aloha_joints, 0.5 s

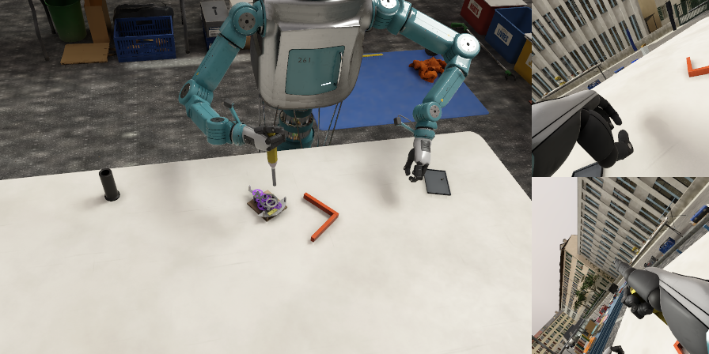R joints 28 38 -9 99 125 -44 23, 537 -185 1062, -8 98 18, 100 8 3, 0, tips 67 94 80, 22 37 67, 5 33 57. L joints 72 59 -91 106 22 -31 80, 561 224 819, 19 -28 -94, -97 11 -22, 5, tips 18 -32 106, 18 -61 108, 7 -43 74. Torso joints 261. Base. Camera 1457 -476 1876, -67 16 -72, 20 98 4
[1.263, 1.034, -1.587, 1.847, 0.383, -0.547, 1.391, 0.05, 0.018, -0.032, 0.106, 0.018, -0.061, 0.108, 0.007, -0.043, 0.074, 0.482, 0.671, -0.161, 1.724, 2.187, -0.761, 0.397, 0.00, 0.067, 0.094, 0.080, 0.022, 0.037, 0.067, 0.005, 0.033, 0.057, 0.261, 0.000, 0.000, 0.000]

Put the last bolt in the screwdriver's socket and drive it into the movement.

[1.628, 1.184, -2.018, 1.663, 1.218, -0.270, 0.730, 0.05, 0.018, -0.032, 0.106, 0.018, -0.062, 0.108, 0.007, -0.043, 0.074, 0.485, 0.676, -0.163, 1.727, 2.184, -0.759, 0.401, 0.00, 0.064, 0.096, 0.080, 0.022, 0.039, 0.060, 0.005, 0.038, 0.055, 0.261, 0.000, 0.000, 0.000]
